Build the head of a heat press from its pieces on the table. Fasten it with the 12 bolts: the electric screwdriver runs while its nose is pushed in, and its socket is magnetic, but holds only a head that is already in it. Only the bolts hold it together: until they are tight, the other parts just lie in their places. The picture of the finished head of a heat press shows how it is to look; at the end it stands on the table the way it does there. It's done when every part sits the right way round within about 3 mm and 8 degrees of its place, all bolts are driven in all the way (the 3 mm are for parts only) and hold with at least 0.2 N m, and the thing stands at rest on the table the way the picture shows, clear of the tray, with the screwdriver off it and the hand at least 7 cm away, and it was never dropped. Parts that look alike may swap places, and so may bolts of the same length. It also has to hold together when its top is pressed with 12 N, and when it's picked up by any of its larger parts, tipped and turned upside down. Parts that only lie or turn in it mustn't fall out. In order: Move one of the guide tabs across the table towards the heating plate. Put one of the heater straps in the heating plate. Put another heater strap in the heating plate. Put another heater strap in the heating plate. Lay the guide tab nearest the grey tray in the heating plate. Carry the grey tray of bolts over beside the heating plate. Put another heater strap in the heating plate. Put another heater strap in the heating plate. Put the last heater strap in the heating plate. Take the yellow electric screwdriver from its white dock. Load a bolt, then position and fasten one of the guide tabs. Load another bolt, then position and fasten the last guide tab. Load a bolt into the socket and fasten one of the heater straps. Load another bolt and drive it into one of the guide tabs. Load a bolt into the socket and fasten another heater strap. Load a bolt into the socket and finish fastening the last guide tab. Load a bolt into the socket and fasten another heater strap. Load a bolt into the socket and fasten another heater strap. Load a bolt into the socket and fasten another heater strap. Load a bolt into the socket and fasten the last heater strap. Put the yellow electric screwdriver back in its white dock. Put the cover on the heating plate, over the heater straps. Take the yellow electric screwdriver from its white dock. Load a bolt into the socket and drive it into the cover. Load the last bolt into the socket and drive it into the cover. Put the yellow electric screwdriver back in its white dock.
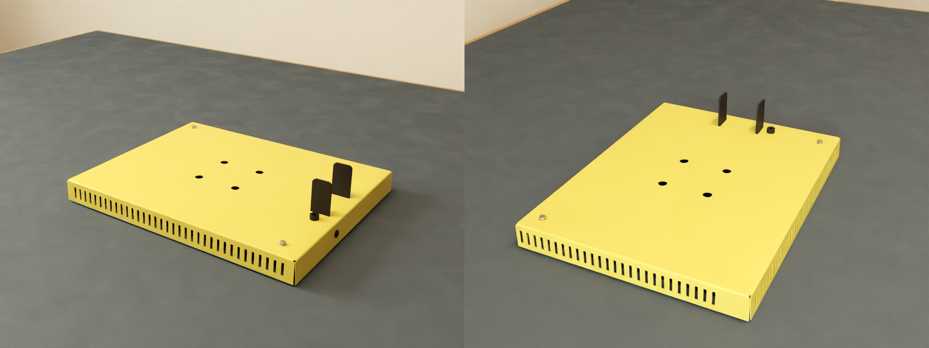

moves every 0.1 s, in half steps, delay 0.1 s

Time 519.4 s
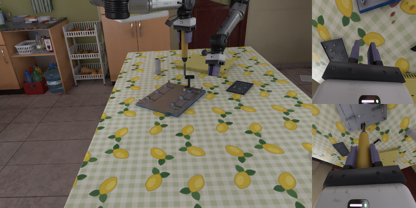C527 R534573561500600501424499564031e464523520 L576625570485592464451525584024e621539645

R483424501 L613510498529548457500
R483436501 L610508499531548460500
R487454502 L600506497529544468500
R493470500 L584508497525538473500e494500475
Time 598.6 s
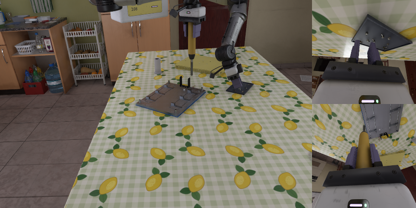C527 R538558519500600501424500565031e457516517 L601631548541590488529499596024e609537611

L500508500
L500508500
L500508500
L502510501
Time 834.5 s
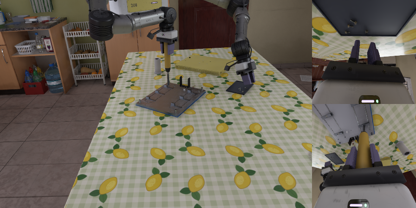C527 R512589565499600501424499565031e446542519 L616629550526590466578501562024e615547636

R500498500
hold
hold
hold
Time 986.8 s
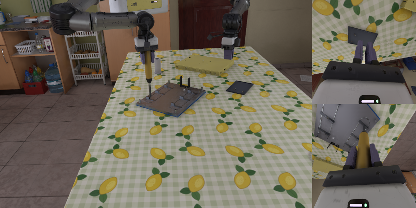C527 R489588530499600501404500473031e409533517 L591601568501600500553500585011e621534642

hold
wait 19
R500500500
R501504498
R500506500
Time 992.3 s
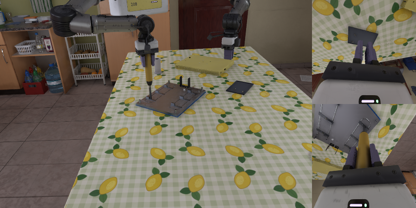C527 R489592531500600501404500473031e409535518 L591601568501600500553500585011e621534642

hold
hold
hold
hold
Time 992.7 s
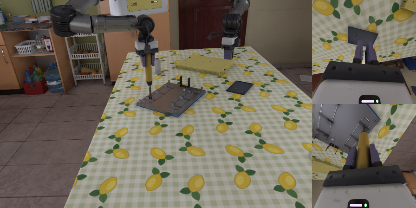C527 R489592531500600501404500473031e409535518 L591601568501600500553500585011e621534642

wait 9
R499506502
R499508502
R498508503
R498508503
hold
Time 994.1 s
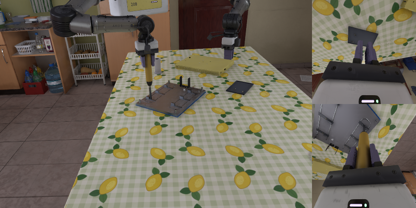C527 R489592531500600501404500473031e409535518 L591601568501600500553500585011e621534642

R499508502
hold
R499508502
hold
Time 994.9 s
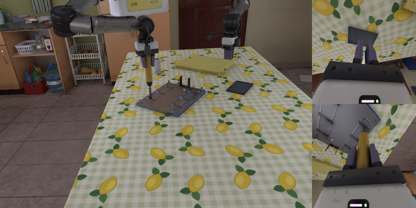C527 R489593531500600501404500473031e409536518 L591601568501600500553500585011e621534642

hold
hold
R499508502
hold
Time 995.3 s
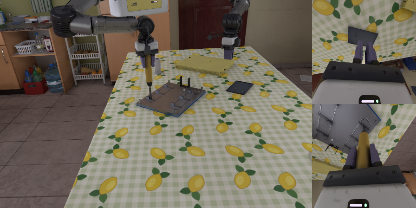C527 R489593531500600501404500473031e409536518 L591601568501600500553500585011e621534642

hold
R499510502
hold
hold
hold
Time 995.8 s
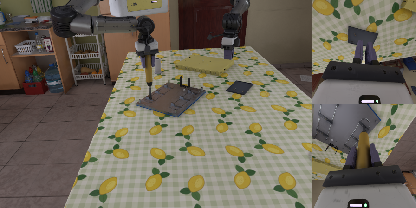C527 R489593531499600501404500472031e409536518 L591601568501600500553500585011e621534642

hold
hold
hold
hold
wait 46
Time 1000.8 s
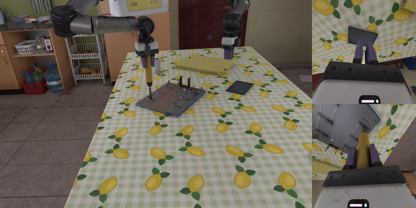C527 R489593531499600501404500473031e409536518 L591601568501600500553500585011e621534642

hold
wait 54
R498504503
R498498503
R498484503e499486497
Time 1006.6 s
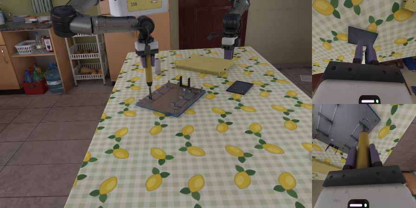C527 R489592531500600501404500473031e409536518 L591601568501600500553500585011e621534642

R499470502
R502462504 L500500500
R506466506
R517470518
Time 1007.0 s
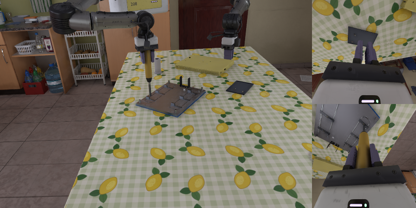C527 R489587531499600501404500473031e409533517 L591601568501600500553500585011e621534642

R528470531
R544464547
R554456561
R561450572
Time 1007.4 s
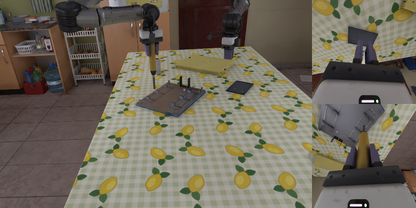C527 R496580539499600501404500473031e416531516 L591601568501600500553500585011e621534642

R564450576498500499500
R557454572
R547460561
R533470546500500500500
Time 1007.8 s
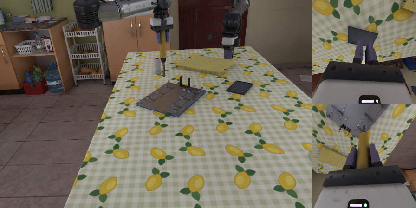C527 R508570554500600500404500473031e435529515 L591601568501600500553500585011e621534642

R521480527
R511490513
R504496505
hold
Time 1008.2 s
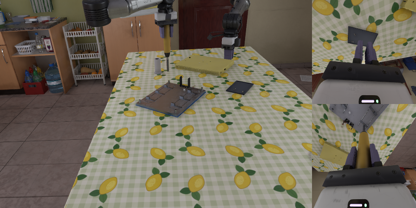C527 R512567560499600500404499473031e444527516 L591601568501600500553500585011e621534642

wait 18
B499501500
B493504497
B483509493
B472515489
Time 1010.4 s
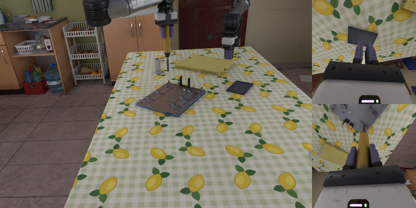C527 R512567560500600500404500473031e444528517 L591600568501600499553500585011e621534642

B462520486
B453524483
B447527480
B442529478
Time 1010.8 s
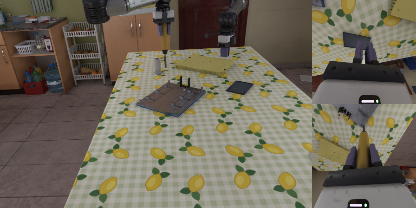C527 R510567573500600500403500476031e439528535 L589601578501600500556500583011e620534653

B439529477
B438528477
B440526478
B444523479
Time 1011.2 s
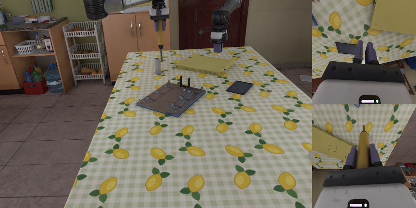C527 R504567598500600500402500482031e431528565 L584601599501600500561500579011e620534672

B450520482
B458516485
B467511488
B478507492
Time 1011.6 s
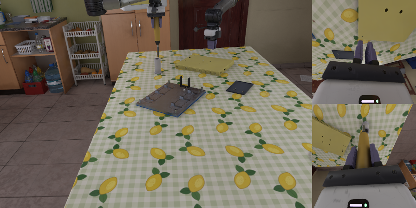C527 R499567624500600500401500488031e425528591 L578601619501600500566500575011e619534687

B490504496
hold
hold
hold
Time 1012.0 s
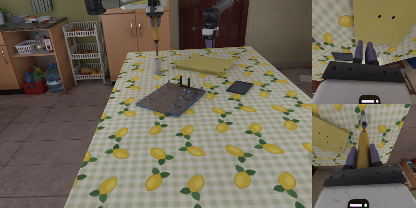C527 R498567630500600500401500490031e423528598 L577601624501600499567500574011e619534691

R499498502
hold
hold
hold
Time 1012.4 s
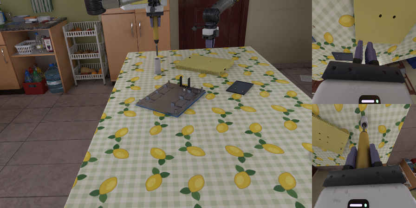C527 R498567629500600500401500490031e423528598 L577601623501600500567500574011e619534691

hold
hold
hold
hold
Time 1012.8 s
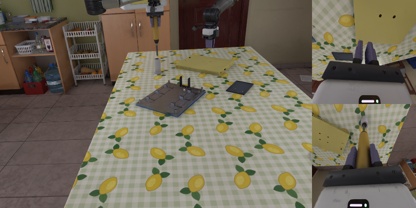C527 R498567629499600500401500490031e423528598 L577601623501600499567500574011e619534691

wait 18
R500502500
R502510501
R501520503
R499530502
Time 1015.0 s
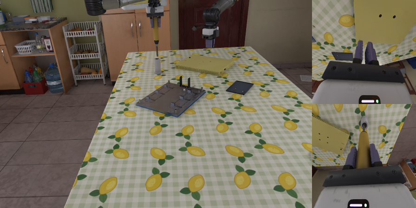C527 R498568629500600500401500490031e423528598 L577601623501600499567500574011e619534691

R500542500
R500550500
R500558500
R499564502
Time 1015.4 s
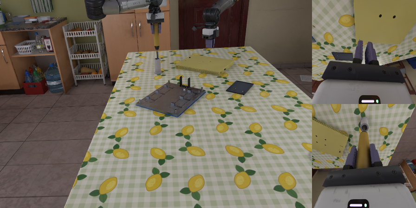C527 R498577629499600500400500490031e423533599 L577601623501600499567500574011e619534691

R497556501
R498542499
R498528499
R500520500
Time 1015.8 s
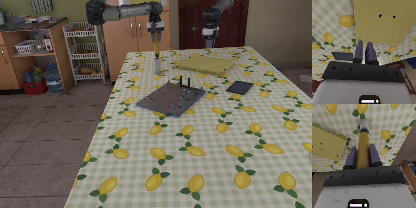C527 R498589629499600500401500490031e422540601 L577601623501600500567500574011e619534691

R498516499
R498516499
R498512499
R501508498
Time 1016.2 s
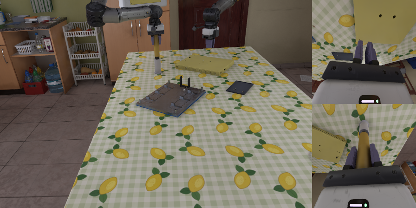C527 R498593630499600501401500490031e421542602 L577601623501600499567500574011e619534691

hold
R501502498
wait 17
R501504498498500499519
hold
hold
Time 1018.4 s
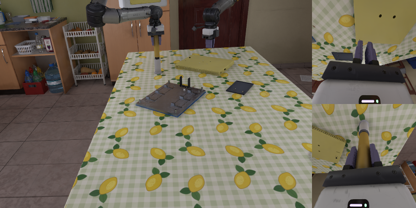C527 R498594630499600501401499490031e421543602 L577601623501600499567500574011e619534691

hold
hold
hold
hold
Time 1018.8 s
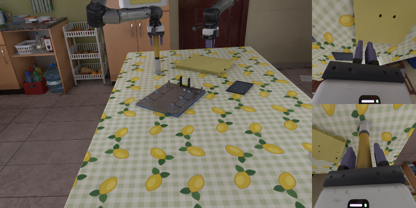C527 R498594629499600500401500490050e421543602 L577601623501600499567500574011e619534691

hold
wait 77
R500494500 L501500503500494500500
R500486500 L499502506499486502540
R500468500 L499506513498472503540
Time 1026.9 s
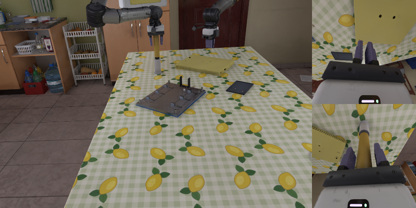C527 R498594629500600500401500490050e421543602 L577601623501600499566500575011e619534691

R500452500 L498512522500454504540
R500442500 L498516534500434507540
R499440502 L494520541499418509540
R499450506 L494522545500406512540
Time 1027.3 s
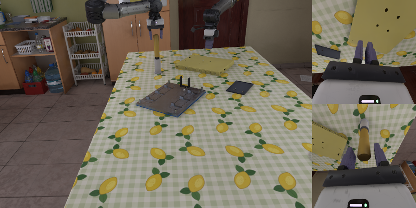C527 R498583629500600500401500490050e422538600 L577603629497600498532503595011e620535696

R498468511500498500540 L493522550503402514540
R497488524502496497540 L495520551505400515540e511504551
R496506542503494495540 L496522549505400515540
R497522559504490493540 L494524548507400516540
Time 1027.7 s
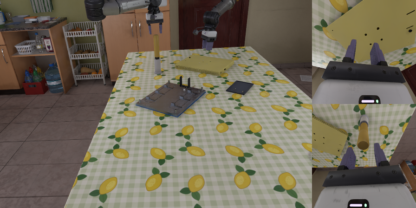C527 R497578633501600501401502488054e422534599 L576608639490599495462500593044e623538706

R501532571505486489535 L493526550511400516540
R515536568506484487500 L494522548513402517537
R530540558506484487500 L494520548513402517500
R551542540504484486500 L494520548515402518500
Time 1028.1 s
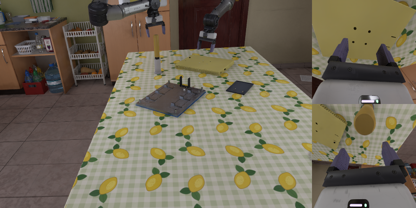C527 R499584646509600505403510478090e425541601 L574613650482598493412487545080e624539717

R567542524505482484500 L497520547516404519500
R582542503505482484500 L496518542515416518500e504490535
R596542484503484483500 L495516535514430515500
R599536471502486485500 L496512526512448512500
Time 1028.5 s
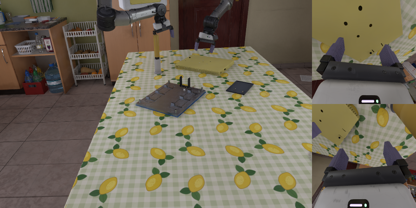C527 R511592651517598509407519468094e433549605 L573616658476597490404475487094e625539726

R592528467500488488500 L497508517508466507500
R572520469501492491500 L499506509504482505500
R549514476501494494500
R525508485
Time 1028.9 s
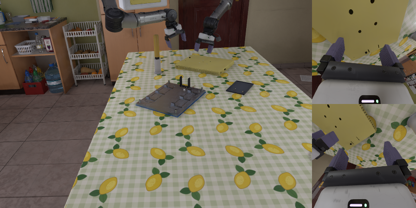C527 R531599645525596512412528460094e444551608 L573618662473596488414471459094e625538729

R509502494499500497500
R501500498
R500500500
hold
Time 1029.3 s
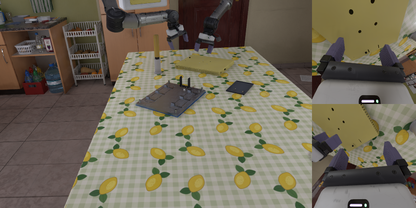C527 R533600643526596512413529460094e445552608 L573618662473596488413471459094e625538729

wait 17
B501500501
B505498509
B513495522
B523492537
L500498496 B531489550
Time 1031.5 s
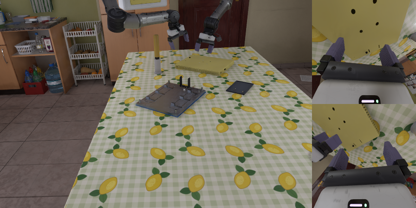C527 R535600643526596513414529457094e448552605 L574619663473596488415471457094e624538731

B537485562
B541482570
B544479575
B544475576
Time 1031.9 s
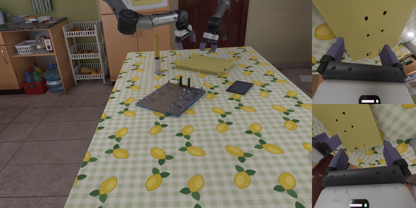C527 R546600638523596517423529444094e467552586 L581618664476596483423471443094e619538740

B541473574
B536473569
B530475561
B524479551
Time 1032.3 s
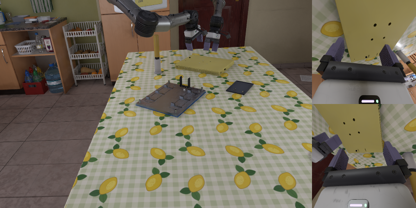C527 R558600634519596522436529428094e491552567 L586618667480596478437470428094e607538749

B517484538
B510490523
hold
hold
